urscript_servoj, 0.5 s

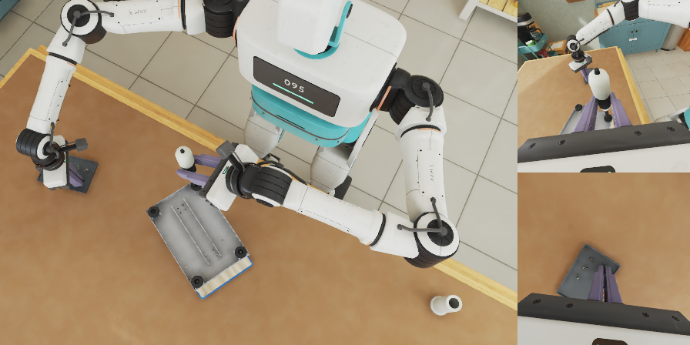R joints 95 58 -116 70 -80 71 -120, 513 -466 15, 0 0 -100, 77 64 0, 4. L joints 99 27 -84 108 -71 46 -11, 392 -127 289, 0 -78 -62, -100 0 -1, 29. Torso joints 298. Base. Camera 624 176 1220, -30 -16 -94, -49 87 0
servoj([1.6592, 1.0117, -2.0254, 1.2228, -1.3884, 1.2324, -2.0911]) # right
rq_move(247) # right
servoj([1.7228, 0.4784, -1.4584, 1.8891, -1.2401, 0.8113, -0.1903]) # left
rq_move(197) # left
set_torso([0.298])
set_base([0.000, 0.000, 0.0000])

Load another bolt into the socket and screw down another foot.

servoj([1.6596, 1.0128, -2.0257, 1.2250, -1.3893, 1.2321, -2.0896]) # right
rq_move(255) # right
servoj([1.7231, 0.4797, -1.4575, 1.8902, -1.2391, 0.8108, -0.1906]) # left
rq_move(255) # left
